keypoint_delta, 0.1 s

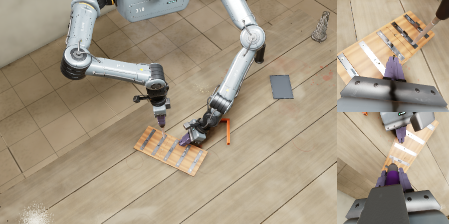R -127 1391 959, 1 100 0, 11 0 -99, 34. L -41 1537 918, -64 76 -13, -20 0 98, 2. Base. Camera 1563, -6 81 58, 100 7 0

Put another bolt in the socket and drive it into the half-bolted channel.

R500500500504500467497500534 L500503500503500496501500505 B500500500
